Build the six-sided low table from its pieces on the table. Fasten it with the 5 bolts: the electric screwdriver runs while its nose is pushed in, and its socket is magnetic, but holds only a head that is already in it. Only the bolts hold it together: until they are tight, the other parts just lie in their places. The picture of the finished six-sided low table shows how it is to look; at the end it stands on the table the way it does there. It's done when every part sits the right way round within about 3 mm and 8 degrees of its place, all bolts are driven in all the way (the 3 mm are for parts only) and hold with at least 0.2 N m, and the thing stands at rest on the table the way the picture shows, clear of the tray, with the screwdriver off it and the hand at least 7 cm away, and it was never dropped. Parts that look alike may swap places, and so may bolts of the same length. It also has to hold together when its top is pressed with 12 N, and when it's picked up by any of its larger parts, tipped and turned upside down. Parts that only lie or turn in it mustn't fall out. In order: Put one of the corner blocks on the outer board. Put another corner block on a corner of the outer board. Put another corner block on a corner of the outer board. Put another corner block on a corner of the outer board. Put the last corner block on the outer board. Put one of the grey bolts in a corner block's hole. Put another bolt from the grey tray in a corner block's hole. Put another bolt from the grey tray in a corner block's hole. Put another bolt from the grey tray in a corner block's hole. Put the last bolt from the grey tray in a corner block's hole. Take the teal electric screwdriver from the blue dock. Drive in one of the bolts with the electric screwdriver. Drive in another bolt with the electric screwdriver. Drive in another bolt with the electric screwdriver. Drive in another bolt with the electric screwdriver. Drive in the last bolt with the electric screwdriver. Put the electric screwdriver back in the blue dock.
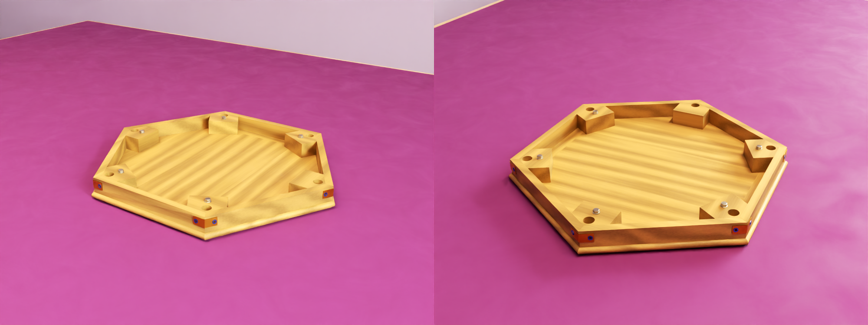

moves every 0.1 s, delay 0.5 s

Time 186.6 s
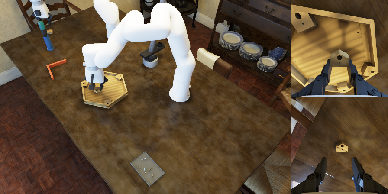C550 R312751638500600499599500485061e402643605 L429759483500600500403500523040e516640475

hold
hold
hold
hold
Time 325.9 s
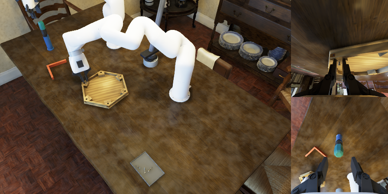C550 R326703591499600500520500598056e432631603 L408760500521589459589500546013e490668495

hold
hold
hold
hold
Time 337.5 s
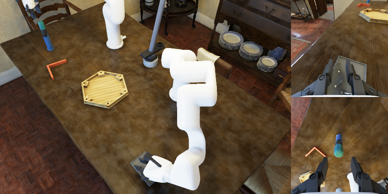C550 R326703591499600500520500598056e432631603 L495759363423546544549500587032e544664419

L501506499500503500500
L501505499500502500500
L500506500500502500500
L499506500
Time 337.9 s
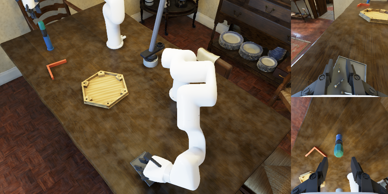C550 R326703591499600500520500598056e432631603 L495760363423546545550500587026e544665418

L500505499500501500500
L501506500
L500505500
L499503500
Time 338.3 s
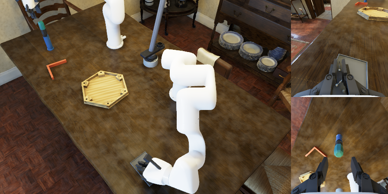C550 R326703591499600500520500598056e432631603 L496762363425546547553500585011e544668416

L500503500
L500504500
L500505500
L500500500
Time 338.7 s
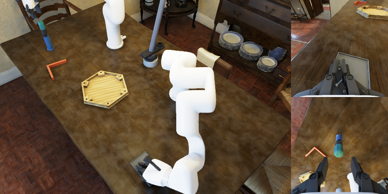C550 R326703591499600500520500598056e432631603 L496765363425546548554500584011e544670415

hold
hold
hold
hold
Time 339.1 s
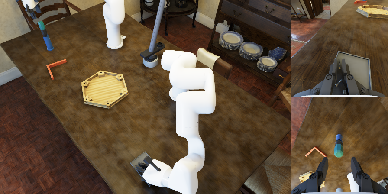C550 R326703591499600500520500598056e432631603 L496766363425546548554500584010e544671415

hold
hold
hold
hold
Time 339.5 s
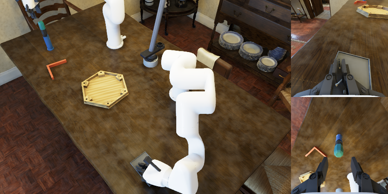C550 R326703591499600500520500598056e432631603 L496766363425546548554500584011e544671415

hold
hold
hold
L500500500500500500489
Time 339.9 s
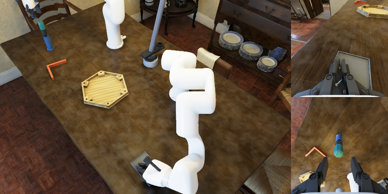C550 R326703591499600500520500598056e432631603 L496766363425546548554500584011e544671415

hold
hold
hold
hold
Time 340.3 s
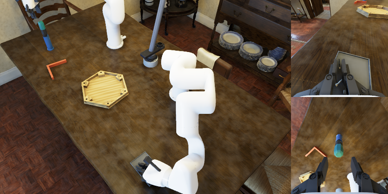C550 R326703591499600500520500598056e432631603 L496766363425546548554500584011e544671415

hold
hold
hold
hold
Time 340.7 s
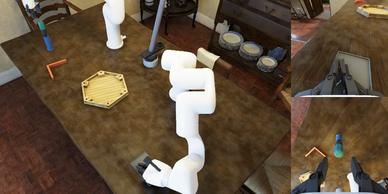C550 R326703591499600500520500598056e432631603 L496766363425546548554500584007e544671415

hold
hold
hold
hold
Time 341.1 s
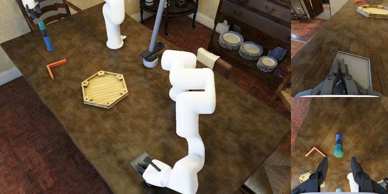C550 R326703591499600500520500598056e432631603 L496766363425546548554500584006e544671415

hold
hold
hold
hold
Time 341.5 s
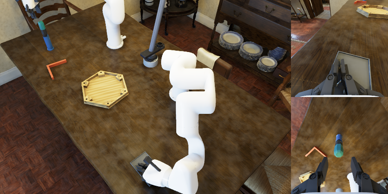C550 R326703591499600500520500598056e432631603 L496766363425546548554500584006e544671415

hold
hold
hold
hold
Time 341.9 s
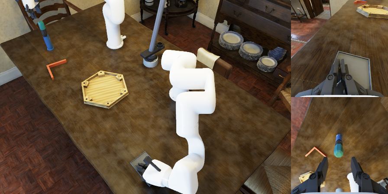C550 R326703591499600500520500598056e432631603 L496766363425546548554500584006e544671415

hold
hold
hold
hold
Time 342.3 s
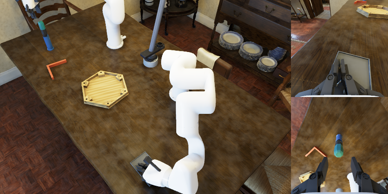C550 R326703591499600500520500598056e432631603 L496766363425546548554500584006e544671415

hold
hold
hold
hold
